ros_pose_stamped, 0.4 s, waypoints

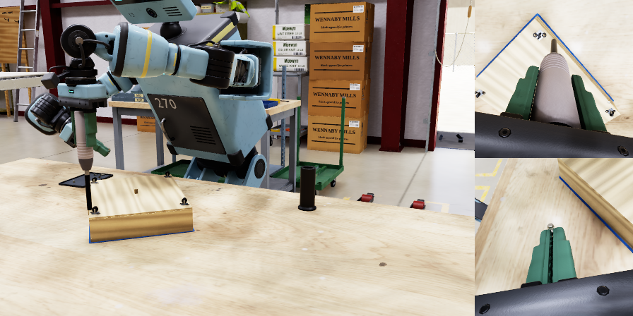R 407 -10 875, -40 70 -59, 87 50 0, 2. L 652 257 977, 1 0 -100, -1 -100 0, 34. Base. Camera 1254 1145 1168, -77 -60 -22, -61 79 -1
right_pose: {position: {x: 0.4071, y: -0.0104, z: 0.8753}, orientation: {x: -0.445, y: -0.771, z: -0.229, w: 0.393}}
right_gripper: {position: 0.0016}
left_pose: {position: {x: 0.6517, y: 0.2572, z: 0.9769}, orientation: {x: -1.000, y: 0.006, z: -0.005, w: 0.001}}
left_gripper: {position: 0.0336}
base: {forward: 0.0000, left: 0.0000, turn_left: 0.000}

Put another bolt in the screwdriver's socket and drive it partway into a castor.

right_pose: {position: {x: 0.4075, y: -0.0103, z: 0.8751}, orientation: {x: -0.446, y: -0.771, z: -0.229, w: 0.392}}
right_gripper: {position: 0.0000}
left_pose: {position: {x: 0.6450, y: 0.2506, z: 1.0202}, orientation: {x: -1.000, y: 0.006, z: -0.007, w: -0.003}}
left_gripper: {position: 0.0006}
